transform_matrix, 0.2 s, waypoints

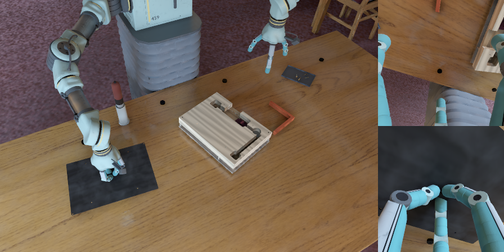R 591 -439 64, 0 -1 -100, -15 -99 1, 6, tips 0 -11 146, 9 5 147, -10 6 147. L 470 291 245, 0 0 -100, 80 -60 0, 142, tips 0 82 146, 71 -41 146, -71 -41 147. Base. Camera 1203 -451 1002, -56 30 -77, 45 89 1
right matrix: 0.989 -0.149 -0.001 0.591 -0.149 -0.989 -0.005 -0.439 0.000 0.006 -1.000 0.064; gripper: 0.006; thumb: 0.000 -0.011 0.146; index: 0.009 0.005 0.147; middle: -0.010 0.006 0.147
left matrix: 0.595 0.804 -0.005 0.470 0.804 -0.595 -0.005 0.291 -0.006 -0.001 -1.000 0.245; gripper: 0.142; thumb: 0.000 0.082 0.146; index: 0.071 -0.041 0.146; middle: -0.071 -0.041 0.147
base: 0.000 0.000 0.000

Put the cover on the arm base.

right matrix: 0.989 -0.149 -0.001 0.590 -0.149 -0.989 -0.005 -0.439 0.000 0.005 -1.000 0.074; gripper: 0.000; thumb: 0.000 -0.006 0.144; index: -0.001 0.002 0.141; middle: 0.000 0.002 0.141
left matrix: 0.407 0.914 -0.005 0.472 0.914 -0.407 -0.005 0.289 -0.007 -0.002 -1.000 0.242; thumb: 0.000 0.082 0.147; index: 0.071 -0.041 0.147
